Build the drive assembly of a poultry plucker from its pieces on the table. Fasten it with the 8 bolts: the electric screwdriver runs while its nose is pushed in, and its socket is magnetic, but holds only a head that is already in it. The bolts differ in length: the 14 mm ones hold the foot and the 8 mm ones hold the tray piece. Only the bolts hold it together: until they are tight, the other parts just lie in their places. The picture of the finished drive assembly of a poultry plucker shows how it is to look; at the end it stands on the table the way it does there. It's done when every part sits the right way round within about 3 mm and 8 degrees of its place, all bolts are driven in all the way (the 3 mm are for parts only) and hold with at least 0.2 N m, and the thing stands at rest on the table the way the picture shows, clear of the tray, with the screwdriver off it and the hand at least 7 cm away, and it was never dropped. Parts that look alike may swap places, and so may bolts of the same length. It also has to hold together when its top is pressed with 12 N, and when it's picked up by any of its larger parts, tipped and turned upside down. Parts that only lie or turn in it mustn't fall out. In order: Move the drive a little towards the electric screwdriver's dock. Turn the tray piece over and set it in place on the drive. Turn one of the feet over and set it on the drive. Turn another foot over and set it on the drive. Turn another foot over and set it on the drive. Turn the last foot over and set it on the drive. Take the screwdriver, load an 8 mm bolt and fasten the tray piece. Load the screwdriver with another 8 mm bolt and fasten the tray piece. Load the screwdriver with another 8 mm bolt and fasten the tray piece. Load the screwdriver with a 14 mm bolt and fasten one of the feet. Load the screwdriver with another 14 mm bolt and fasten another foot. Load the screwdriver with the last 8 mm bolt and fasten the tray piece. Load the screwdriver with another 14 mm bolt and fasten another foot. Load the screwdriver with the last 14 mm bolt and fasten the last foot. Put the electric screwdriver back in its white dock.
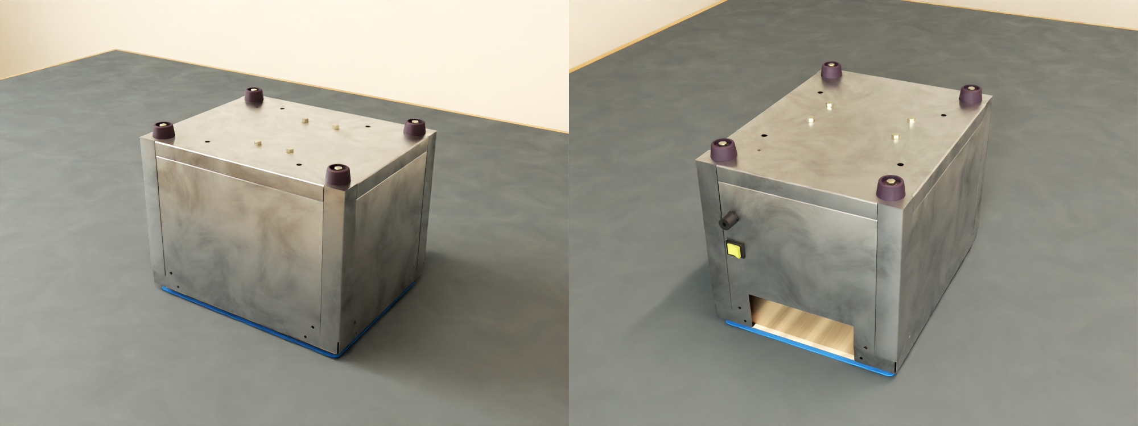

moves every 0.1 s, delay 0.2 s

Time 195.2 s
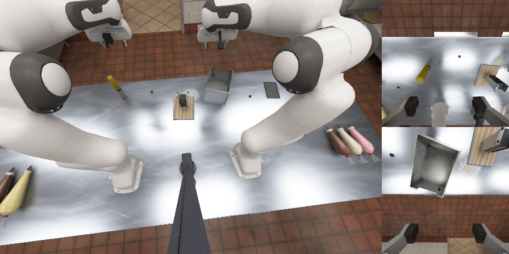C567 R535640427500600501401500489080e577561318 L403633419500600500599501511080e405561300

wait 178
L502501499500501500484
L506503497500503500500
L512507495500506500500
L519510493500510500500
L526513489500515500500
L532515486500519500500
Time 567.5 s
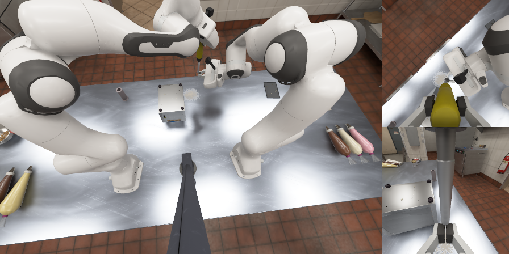C567 R513670407405528515515500599002e576564326 L514619409528589536578500437032e415564308

hold
hold
hold
R500500500
R500501500
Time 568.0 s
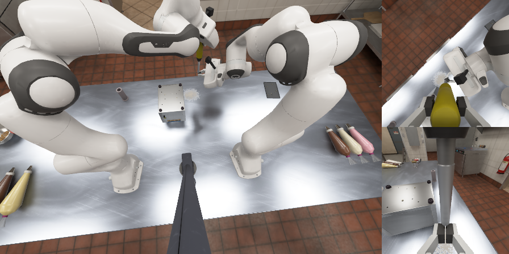C567 R513669407405527515515500599001e576563326 L514619409528589535578500437032e415564308

R500501500
hold
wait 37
R501500500
hold
R501501501500500500514
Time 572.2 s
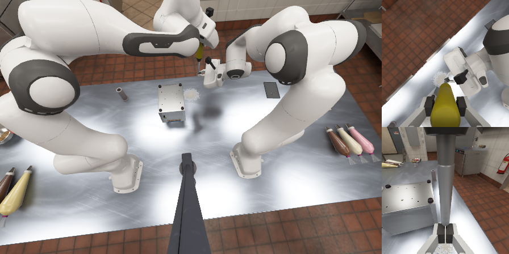C567 R513670407405527515515500599002e576564326 L514619409528589535578500437032e415564308

R500501500500500500510
R501502500
R501503499
R502502500
R506501499
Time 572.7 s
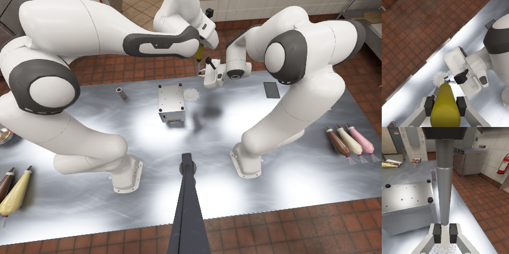C567 R513671408405527515515500599012e576564327 L514620409528589535578500437032e415564308

R511501498 L500498500
R519501497498501499500 L499497499
R527503496496501497503 L498496498
R535506498494502494500 L494496495500501500500
R540510500492502491500 L489498491500503500500
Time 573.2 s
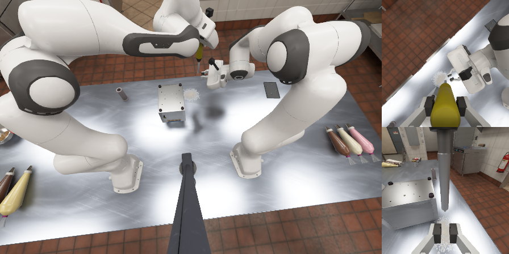C567 R519671407405528515516501599012e577563326 L514620408528589535578500437032e415564308

R544512500490503490495 L481501486500505500500
R547514500489504489500 L474506482500506501500
R549515499488505487500 L468509478500506502500
R550514500488506486500 L465510474500506501500
R551514501488506487500 L464509472500507500500
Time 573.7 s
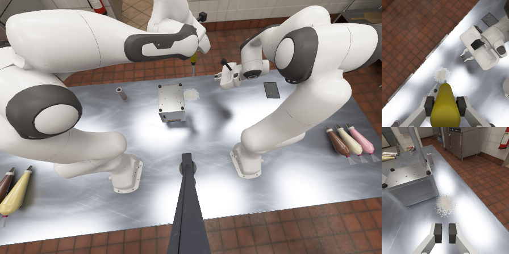C567 R542677406412546514523515596009e582562323 L504621402531589533572500431032e419560293

R552516502489507487500 L466510471500508501500
R551517502489507486500 L470512474499507501500
R549516502489507486500 L475513478499506501500
R549515501490508486500 L481514484499504501500
R550514499491509486500 L487513488499503501500
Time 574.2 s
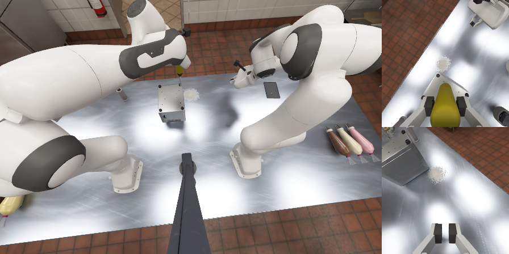C567 R569685407428568511539527588009e586562323 L487627388535589529563501422032e425561267

R550513499491509486500 L493510493
R551513501491509486500 L498507498
R552513501492510486500 L500504500
R553514501492510486500e501506514
R553514500493510486500
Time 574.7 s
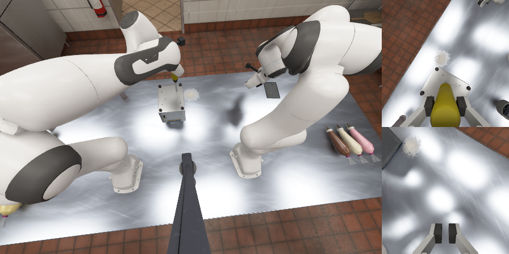C567 R598693406450586508562529573009e589564328 L482633384535589527560501420032e423561263

R552515500493510486500
R552514499494511485500
R553513499494511485500
R553513498495511485500
R551515499496511486500
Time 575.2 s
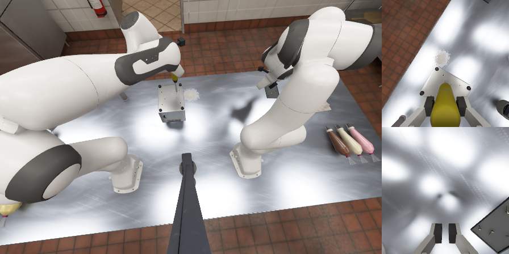C567 R624700406472596504579521557009e590567335 L482633384536589527560501420032e423561263

R546516499497510486500
R540517500497509488500
R531517501498507490500
R522517501499505493500
R513513502500503495500
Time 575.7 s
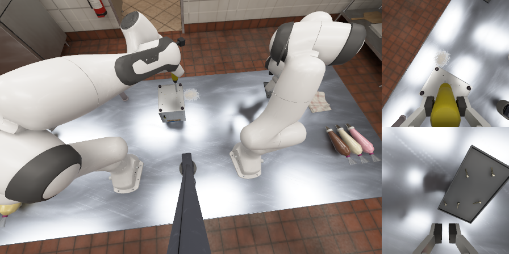C567 R648708405495600500591505540009e591574346 L482633384535589527560501420032e423561263

R506510502
R501506503
hold
hold
hold
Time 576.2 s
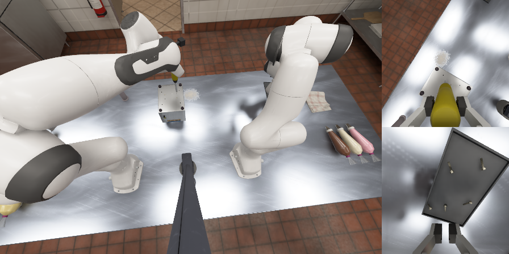C567 R653713406500600500593500537009e591580353 L482633384536589527560501420032e423561263

hold
hold
hold
hold
hold
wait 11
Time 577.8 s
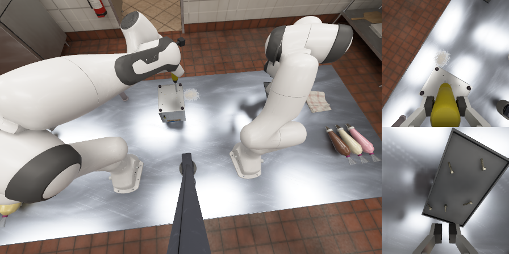C567 R653713406501600500593500537009e591580353 L482633384536589527560501420032e423561263

hold
hold
hold
hold
hold
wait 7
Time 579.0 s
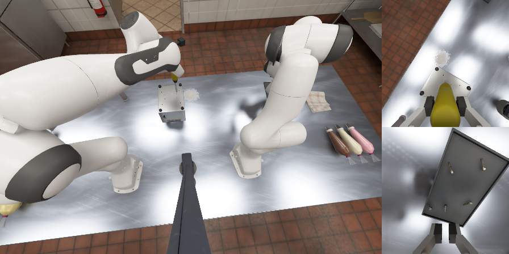C567 R653713406501600500593500537009e591580353 L482633384536589527560501420032e423561263

hold
hold
hold
hold
hold
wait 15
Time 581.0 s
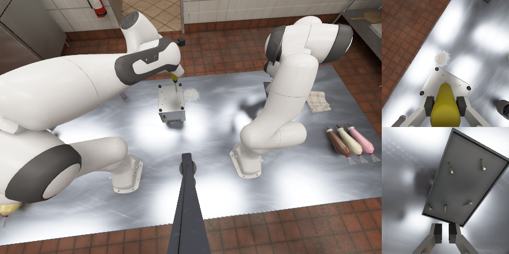C567 R653713406501600500593500537009e591580353 L482633384536589527560501420032e423561263

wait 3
R500502500 L500500500
R500506499500501500500 L499502500
R500511499 L498503499
R501515500500501500500 L498504498
R501516500 L498504499
R500513500 L499505500
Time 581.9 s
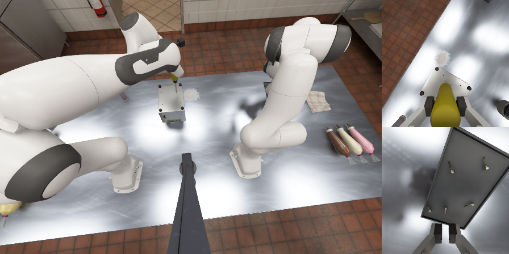C567 R653715406500600500593500536009e592581354 L481634384536589527560501420032e423561263

R499509500 L499504500
R500506501 L499502500
R501504500 L499501500
R500503500500500500497 L500501500
R500501499 L500502500
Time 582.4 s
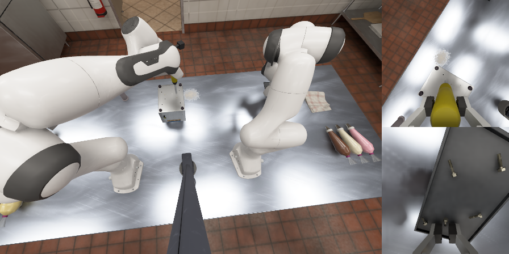C567 R653722406501600500593500536009e593586358 L481636384536589527560501420032e423561264

hold
R500501500500500500506 L500498500
L500498500
hold
hold
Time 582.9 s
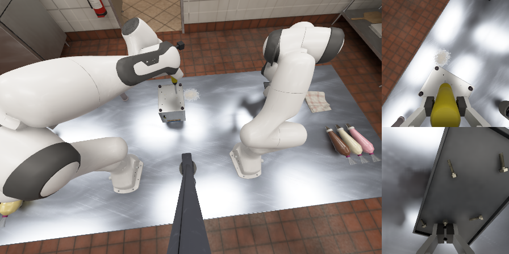C567 R653722406501600500593500536005e593586358 L481637384536589527560501420032e423561264

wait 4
L499499500
hold
L499500500
L500501499
L500501499
L500502500
L500502501
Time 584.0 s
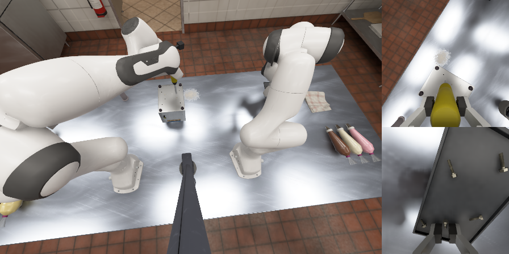C567 R653722406501600500593500536009e593586358 L481637384536589527560501420032e423561264

L501502501
L501502501
L500502501
L499501500
L498501499
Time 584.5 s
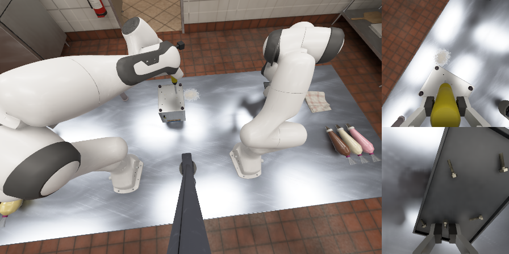C567 R653722406501600500593500536009e593586358 L481637384535590527560501420032e423561264

L498501498
L499501498
L501501498
L502501498
L502501499
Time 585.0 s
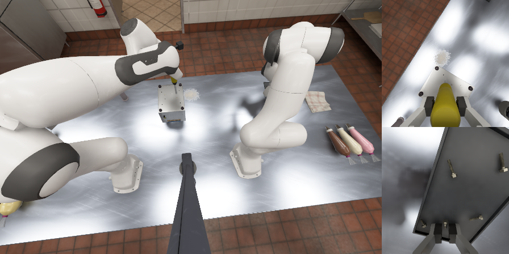C567 R653722406501600500593500536009e593586358 L480637384537589528560500420032e423561263

L502501500499501500500
L502501501
L501500502
L499500502
L498500502
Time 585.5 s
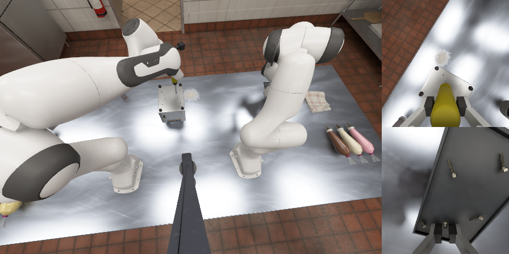C567 R653722406501600500593500536009e593586358 L481637384535589528559502419032e423561264

L498501501
L500501499
hold
hold
hold
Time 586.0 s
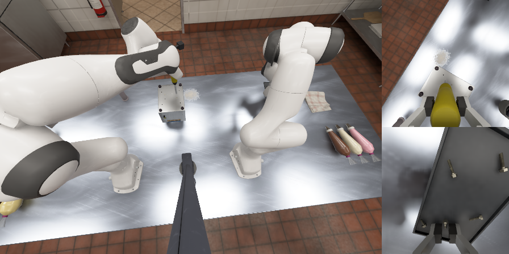C567 R653722406501600500593500536009e593586358 L481637384536589527559501419032e423561264

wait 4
R500500500500500500491
L499502500
hold
L499504500
L500505499
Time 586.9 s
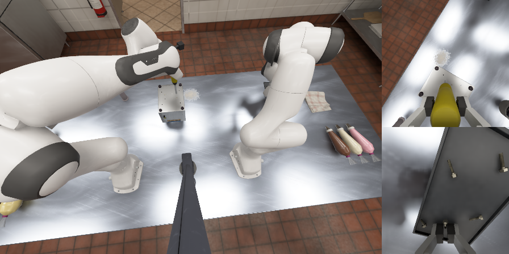C567 R653722406501600500593500536002e593586358 L480637384536589527559500419032e422561264

L500506499
hold
L500505500
hold
R500499500
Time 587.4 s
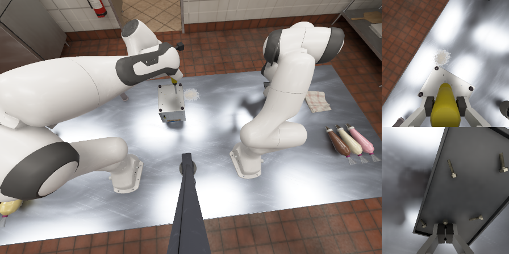C567 R653722406501600500593500536002e593586358 L480638384536589528559501419032e422561264

R500497500
R500492500 L501504500
R500488501
R500485501
R500484500
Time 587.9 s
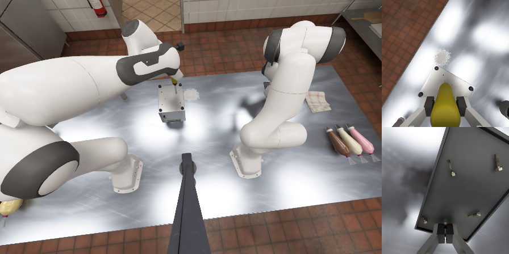C567 R653719406501600500593499536002e593584357 L481638384536589527559501419032e423561265

R500487500 L500504500
R500492500 L500505500
R500497500
hold
hold
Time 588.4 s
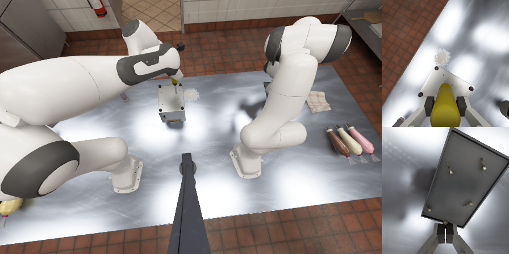C567 R653714406501600500593500536002e591581354 L481639384536589527559501419032e423561265

L499504500
hold
hold
hold
hold
